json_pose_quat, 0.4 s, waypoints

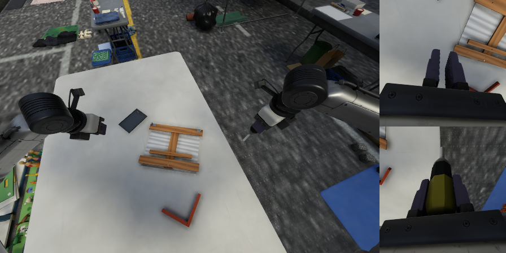R 431 -249 294, 0 0 -100, 49 -87 0, 32. L 432 330 261, 26 1 -97, 0 -100 -1, 13. Base. Head 0 62. Camera 224 0 674, 47 0 -88, 0 -100 0
{"right": {"position": [0.431, -0.249, 0.294], "rotation": [0.002, -0.967, -0.256, 0.000], "gripper": 0.032}, "left": {"position": [0.432, 0.330, 0.261], "rotation": [0.004, -0.992, -0.001, -0.129], "gripper": 0.013}, "base": [0.000, 0.000, 0.000], "head": [-0.001, 1.083]}

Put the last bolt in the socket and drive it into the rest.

{"right": {"position": [0.431, -0.250, 0.296], "gripper": 0.000}, "left": {"rotation": [0.003, -0.992, -0.001, -0.129]}, "base": [-0.009, 0.025, -0.123], "head": [-0.004, 1.082]}
